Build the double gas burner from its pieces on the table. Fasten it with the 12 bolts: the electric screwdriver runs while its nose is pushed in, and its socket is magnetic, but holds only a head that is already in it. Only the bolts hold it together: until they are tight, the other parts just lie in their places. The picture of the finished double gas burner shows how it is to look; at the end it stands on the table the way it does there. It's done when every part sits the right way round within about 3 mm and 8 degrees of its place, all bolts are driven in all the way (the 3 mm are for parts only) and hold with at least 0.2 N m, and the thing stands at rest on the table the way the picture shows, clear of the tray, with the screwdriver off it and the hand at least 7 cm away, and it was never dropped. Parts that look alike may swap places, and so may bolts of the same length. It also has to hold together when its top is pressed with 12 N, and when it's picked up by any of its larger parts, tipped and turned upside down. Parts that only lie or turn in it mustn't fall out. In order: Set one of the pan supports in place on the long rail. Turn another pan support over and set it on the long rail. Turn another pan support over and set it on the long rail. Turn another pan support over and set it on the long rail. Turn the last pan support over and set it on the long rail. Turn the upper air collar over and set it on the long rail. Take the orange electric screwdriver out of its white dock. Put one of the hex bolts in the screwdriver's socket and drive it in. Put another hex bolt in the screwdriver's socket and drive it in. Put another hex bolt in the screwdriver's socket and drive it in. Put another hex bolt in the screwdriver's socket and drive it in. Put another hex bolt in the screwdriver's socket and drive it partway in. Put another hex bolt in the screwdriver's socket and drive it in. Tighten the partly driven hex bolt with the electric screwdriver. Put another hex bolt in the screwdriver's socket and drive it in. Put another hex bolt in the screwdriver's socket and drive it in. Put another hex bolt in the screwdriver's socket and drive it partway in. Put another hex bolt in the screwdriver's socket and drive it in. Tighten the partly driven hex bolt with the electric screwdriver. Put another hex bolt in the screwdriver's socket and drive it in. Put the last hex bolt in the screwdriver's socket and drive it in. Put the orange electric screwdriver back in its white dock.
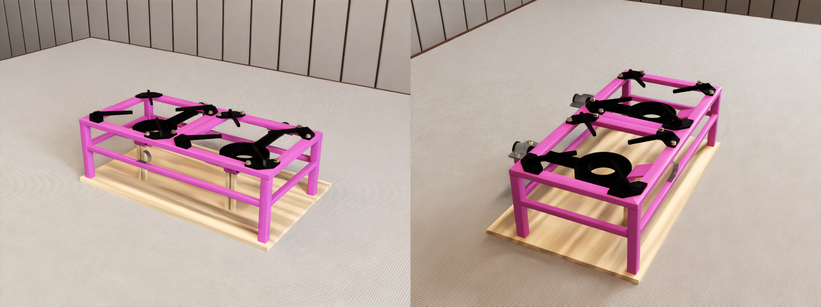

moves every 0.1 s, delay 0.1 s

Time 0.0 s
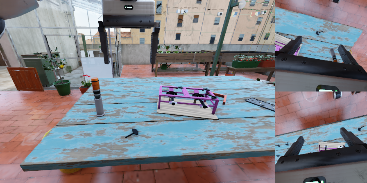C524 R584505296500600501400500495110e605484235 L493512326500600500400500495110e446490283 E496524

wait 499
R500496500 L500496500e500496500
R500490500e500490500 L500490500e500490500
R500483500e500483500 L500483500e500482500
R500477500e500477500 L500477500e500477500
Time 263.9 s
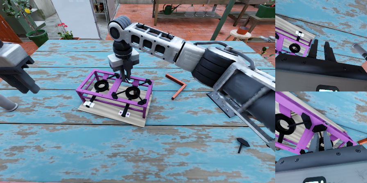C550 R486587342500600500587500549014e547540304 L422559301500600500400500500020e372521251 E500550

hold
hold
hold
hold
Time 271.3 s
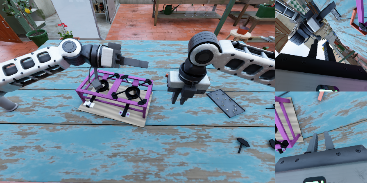C550 R539586308500600501599500486020e605541285 L509551323599516500491558581020e393547282 E500550

R544513472500514500500 L523497507508500488500
R543512472500514500500 L513498504505499493500
R543512472499514500500
R543513473499514499500 L501500500500500499500
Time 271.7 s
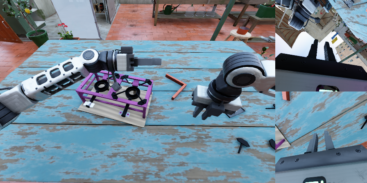C550 R558591296500600501594500466020e621539264 L518550325600500501499550587020e405561284 E500550

R542513474500514499500
R542513474500514500500 L500500500
R543512473500514500500
R542512474500513500500
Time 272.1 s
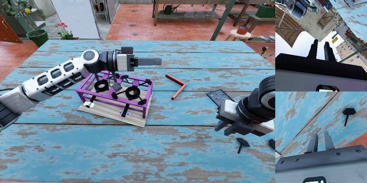C550 R577597284501600501585500447020e629529240 L518550326600500501500550586020e405562284 E500550

R537513477500512500500
R530513481500510499500
R523512485500508499500
R515509490500505500500
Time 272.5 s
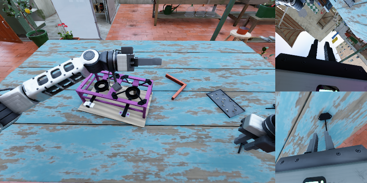C550 R591603275501600501575500434020e628517222 L518550326600500501500550586020e405562284 E500550

R507507494
R502504498
R500502500
hold
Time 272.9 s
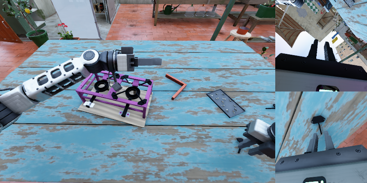C550 R594605273501600501573500432020e628514220 L518550326600500501500550586020e405562284 E500550

R500500500
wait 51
R500501500
R499504499500501500500
R497509498
R497513498499501500500
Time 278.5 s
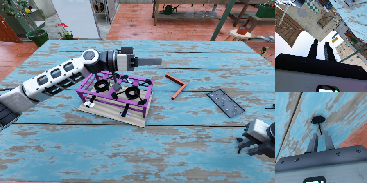C550 R594606273501600501573500432020e628514220 L518550326600500501500550586020e405562284 E500550

R497514498
R499512499
R499508500
hold
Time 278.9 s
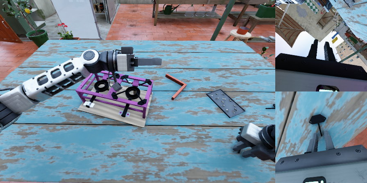C550 R593611272501600500572499431020e629517223 L518550325600500501500550586020e405562284 E500550

R500501500500500500480
hold
hold
hold
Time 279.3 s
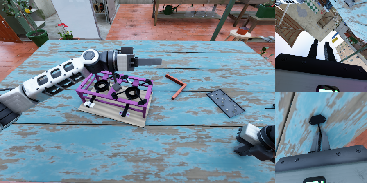C550 R593612272501600500572499431003e629517224 L518550326600500501500550586020e405562284 E500550

hold
R500501500500500500500
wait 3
Re499491508
Le499498501
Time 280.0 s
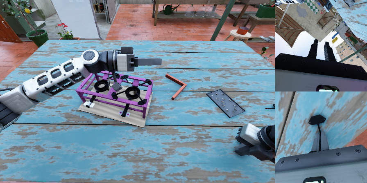C550 R593612272501600500572500431002e629517224 L518550326600500501500550586020e405562284 E500550

hold
hold
hold
hold
hold
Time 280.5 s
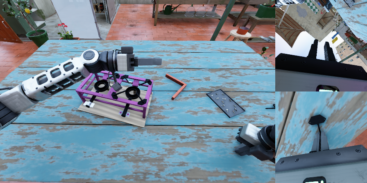C550 R593612272501600500572499431002e629514226 L518550326600500501500550586020e405561284 E500550

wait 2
R500499500
R500495500
R496488503500502502500
R491482506500504505500
R484478512500508510500
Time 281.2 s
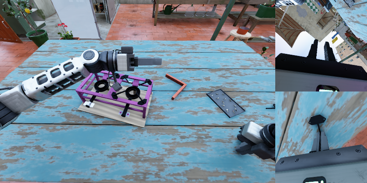C550 R592608273499600500571501429002e628513225 L518550326600500501500550586020e405561284 E500550

R478474518499512514500
R470471524498515519500
R464471527496518522500
R462470529494519524500
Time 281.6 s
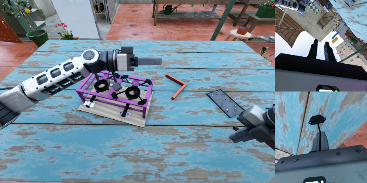C550 R581597281476597500554514417002e628513224 L518550326600500501500550586020e405561284 E500550

R463470529492519525500
R463470529491518525500
R462469528490517525500
R462468528488516524500
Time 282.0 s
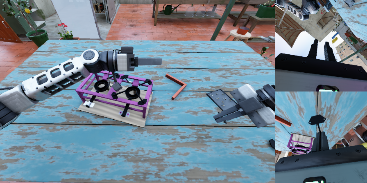C550 R565584293443582500524517404002e629520230 L518550326600500501500550586020e405561284 E500550

R464468529487515524500
R464467530486513525500
R465466531484512525500
R465467531483510525500
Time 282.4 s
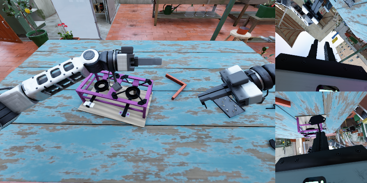C550 R549570306418557501500500400002e629530241 L518550326600500501500550586020e405561284 E500550

R466468530483509524500
R466468529482508524500e488520530
R467467529482506524500
R470471526483504522500e483527528
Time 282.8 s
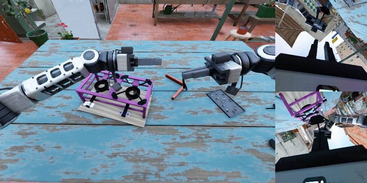C550 R534556318403525501492472404002e625540254 L518550326600500501500550586020e405561284 E500550

R475476522485502519500e481532522
R482482516489501514500
R488487511493501509500e488517510
R494494505496501505500
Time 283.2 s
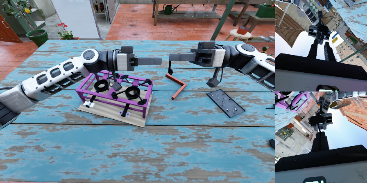C550 R524546327400500501499452412002e617551264 L518550325600500501500550586020e405561284 E500550

hold
R500499500
hold
hold
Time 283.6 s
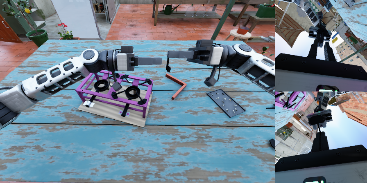C550 R523545328400497502500450413002e615553265 L518550326600500501500550586020e405561284 E500550

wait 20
L504501499500500501500
L509501499500500502500
L514501499500500503500
L515501499
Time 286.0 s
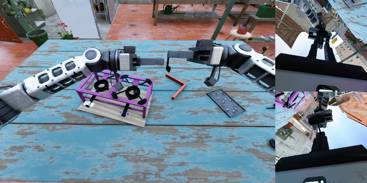C550 R523545328400497501500450413002e616553265 L521550325600502501499550586020e406560285 E500550

L512501499499500501500
L508501500
L504500500
L502500500500500500480
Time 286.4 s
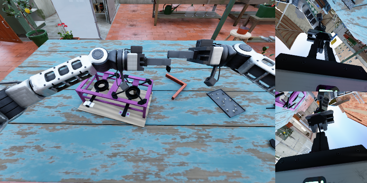C550 R523545328400497501500450413002e616553265 L525550325600503500498551586020e409559288 E500550

L500500500
hold
hold
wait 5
Le517533487
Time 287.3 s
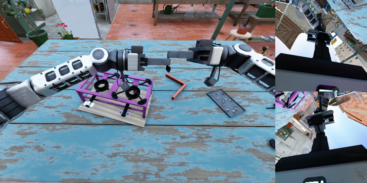C550 R523545328400497502500450413002e615553265 L525550325600503500498551586002e409559288 E500550

hold
hold
L500500501
R500500500500500500518
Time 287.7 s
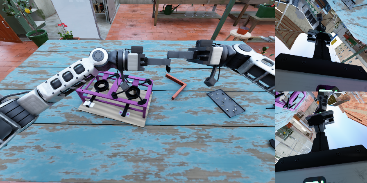C550 R523545328400498501500450413002e615553265 L525550325600503500498551586002e413567285 E500550

hold
hold
hold
hold
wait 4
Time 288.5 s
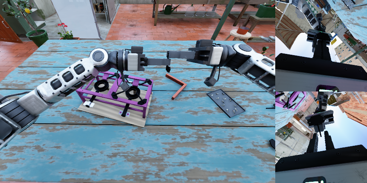C550 R523545328400498501500450413020e615553265 L525550325600503501498551586002e413567285 E500550

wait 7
R501500500 L499500500
R504500500 L496500500500500501500
R508501500e500504496 L490501500500500502500
R514502498499500500500 L480505501500500507500
R519504496496500498500e504503489 L470510501500500512500
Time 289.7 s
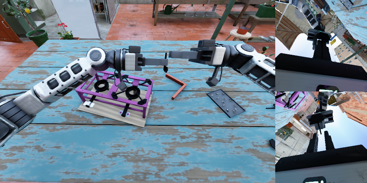C550 R526546328400498501500450414020e616554264 L522551325600505501497551586002e412567284 E500550

R526507493491500495500e507500485 L460514502501500520500
R531512490485500492500e510496481 L453519503501501526500
R535517487478501489500e513489478 L448522504500501530500
R536521484473503486500 L445523505500500532500
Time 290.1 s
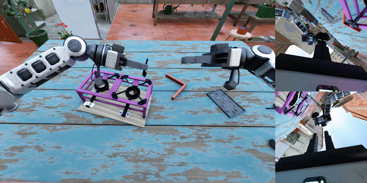C550 R538550324400507502494436423020e619554258 L505558326593536500482547587002e399556283 E500550

R537523482470505484500 L443522505500500534500
R537524481469506484500 L442522505500500534500
R537524480469508484500 L440522506500501534500
R537523479470510483500 L439522506500501534500
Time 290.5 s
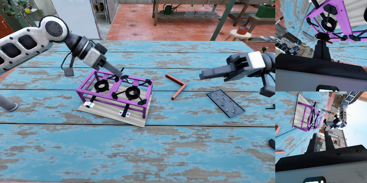C550 R554560317405530502472413459020e626542248 L480568328566575501462532587002e391542281 E500550

R538522479471512483500 L439520505500501534500
R540523481472514483500 L440518504500500533500e498482502
R540524481473516484500 L447518504500500530500
R539524481474518484500 L457518504500501525500
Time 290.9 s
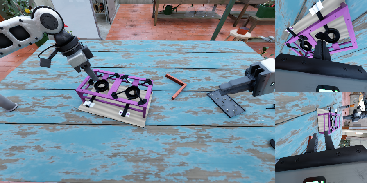C550 R571569308416554501446416505020e629529238 L454576330523597501451511587002e389533281 E500550

R539522481475519483500 L471516503500501517500
R541522480476520483500 L483514502500501511500
R541522480478522483500 L493511501
R540523480479524483500e496476488 L498508500
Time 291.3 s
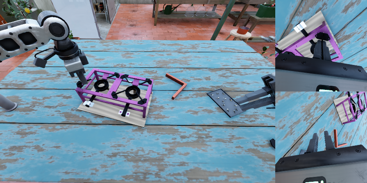C550 R588578300432573501437441550020e629516231 L443581331501600500451500587002e390532282 E500550

R540522480481525483500
R541521481482526483500
R541521480484527483500
R542521480486528483500
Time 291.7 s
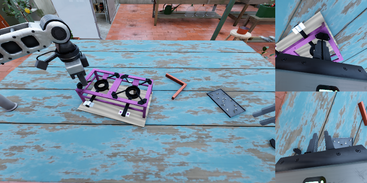C550 R605588291453588500452474584020e627507228 L443583331501600501451500587002e390532282 E500550

R542521480488529483500
R541521480490530483500
R540520480492530483500
R539519480493530483500
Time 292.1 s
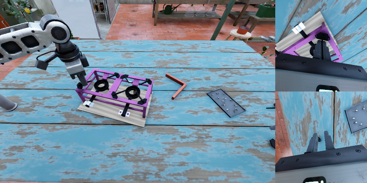C550 R623597283476597500490497599020e624498227 L443583331501600501451500587002e390532282 E500550

R535517483496527485500
R529514487498522488500
R521510490499516491500
R513506494499510494500
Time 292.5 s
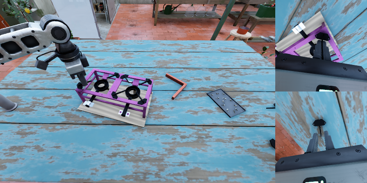C550 R637604276496600500526501597020e623494231 L443583331501600501451500587002e390532282 E500550

R506502497
R502500500500501499500
hold
hold
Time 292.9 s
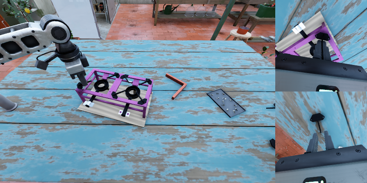C550 R639604275500600500532500595020e622494232 L443583331501600501451500587002e390532282 E500550

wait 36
L500502500
L500505500
L500508501
L500507501
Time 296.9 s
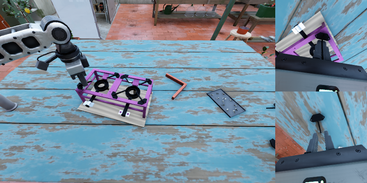C550 R639604275500600499532500595020e622494232 L443584331501600501451500587002e390533282 E500550

L500505500
hold
hold
hold
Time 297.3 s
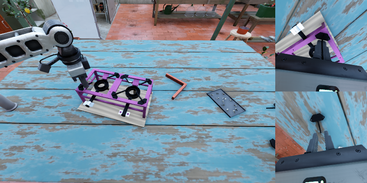C550 R639604275500600500532500595020e622494232 L443586331501600501451500587002e390534282 E500550

hold
L500501500e501507500
hold
hold
hold
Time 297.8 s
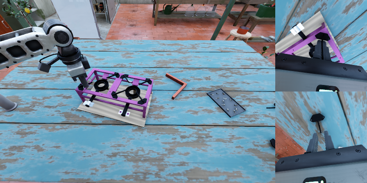C550 R639604275500600499532501595020e622493232 L443586331500600500451500587002e390535282 E500550

hold
hold
hold
hold
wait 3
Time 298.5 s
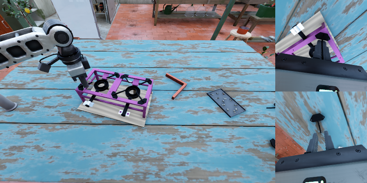C550 R639604275500600500532500595020e622493232 L443586331500600500451500587002e390535282 E500550

hold
hold
hold
hold
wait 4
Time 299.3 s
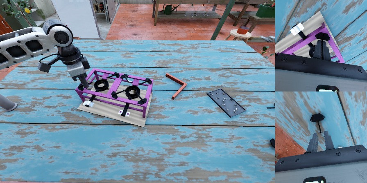C550 R639604275500600500532500595020e622493232 L443586331500600500451500587002e390535282 E500550

hold
hold
hold
hold
hold
